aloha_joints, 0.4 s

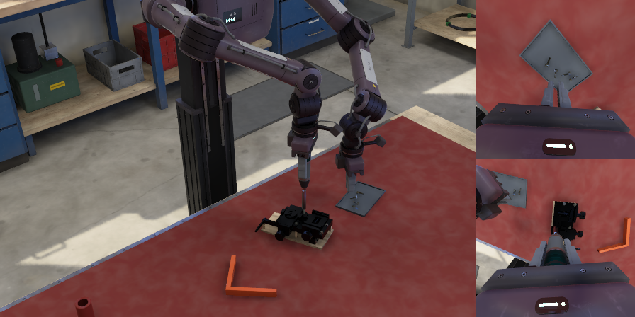R joints 94 15 -120 87 -61 5 -53, 484 -59 203, 0 0 -100, 58 -82 0, 34. L joints 44 23 -68 65 -69 -37 -4, 479 128 54, 0 0 -100, 87 -50 0, 7. Torso joints 875. Base. Camera 1619 -1061 1263, -68 47 -56, 59 80 -5
[0.771, 0.403, -1.185, 1.130, -1.206, -0.641, -0.063, 0.07, 1.639, 0.257, -2.101, 1.512, -1.059, 0.085, -0.918, 0.31, 0.875, 0.000, 0.000, 0.000]

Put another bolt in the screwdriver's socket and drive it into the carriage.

[0.771, 0.404, -1.185, 1.131, -1.206, -0.641, -0.062, 0.08, 1.629, 0.254, -2.105, 1.508, -1.052, 0.077, -0.920, 0.00, 0.875, 0.000, 0.000, 0.000]
